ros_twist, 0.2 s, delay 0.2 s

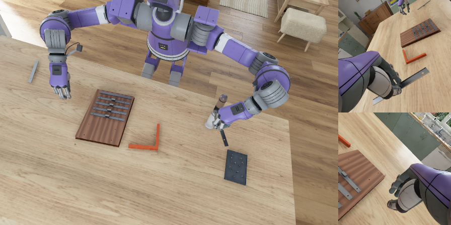R 524 -288 143, 0 0 -100, 94 35 0, 15, tips 15 32 125, 24 62 126, 6 62 126, -10 40 66. L 520 358 229, 0 0 -100, -43 90 0, 5, tips 15 -35 124, 24 -55 126, 7 -55 125, -10 -41 62. Base. Camera 1024 196 902, -59 -5 -81, -26 96 13

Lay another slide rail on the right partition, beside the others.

right_twist: {linear: {x: 0.000, y: 0.000, z: 0.000}, angular: {x: 0.00, y: 0.00, z: 0.00}}
right_gripper: {position: 0.015}
right_thumb: {thumb_x: 0.000, thumb_y: 0.000, thumb_z: 0.000}
right_index: {index_x: 0.000, index_y: 0.000, index_z: 0.000}
right_middle: {middle_x: 0.000, middle_y: 0.000, middle_z: 0.000}
right_ring: {ring_x: 0.000, ring_y: 0.000, ring_z: 0.000}
left_twist: {linear: {x: 0.007, y: -0.108, z: 0.167}, angular: {x: 0.00, y: 0.01, z: 0.26}}
left_gripper: {position: 0.000}
left_thumb: {thumb_x: 0.000, thumb_y: 0.000, thumb_z: 0.000}
left_index: {index_x: 0.000, index_y: 0.000, index_z: 0.000}
left_middle: {middle_x: 0.000, middle_y: 0.000, middle_z: 0.000}
left_ring: {ring_x: 0.000, ring_y: 0.000, ring_z: 0.000}
cmd_vel: {linear: {x: 0.000, y: 0.000}, angular: {z: 0.00}}
